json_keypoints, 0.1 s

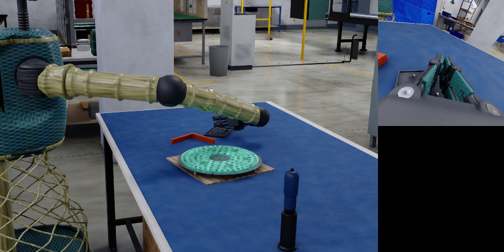R 843 -176 52, -45 85 -26, 88 47 0, 6. Base. Camera -30 -2163 646, 33 90 -27, 94 -35 0
{"arm": {"points": [897.5, -278.6, 82.7, 831.6, -182.3, 51.6, 854.5, -170.1, 51.7]}, "base": [0.0, 0.0, 0.000]}

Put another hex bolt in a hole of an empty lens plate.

{"arm": {"points": [897.6, -278.1, 86.3, 834.2, -180.5, 55.2, 852.2, -170.9, 55.2]}}
